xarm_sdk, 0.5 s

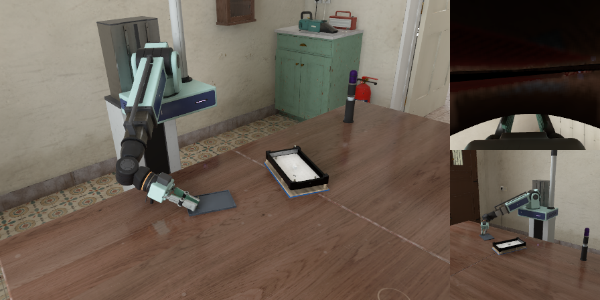R 584 -206 20, 73 55 -41, -60 80 0, 11. Base. Camera 1396 -670 658, -72 53 -44, 61 79 -5
arm.set_servo_cartesian([584.2, -205.7, 20.0, 179.9, 66.0, -143.2])
arm.set_gripper_position(94)
base.move(0.0, 0.0, 0.0)

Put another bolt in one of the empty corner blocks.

arm.set_servo_cartesian([583.3, -206.1, 21.0, 179.9, 66.0, -143.2])
arm.set_gripper_position(0)
base.move(0.0, -0.1, 0.0)
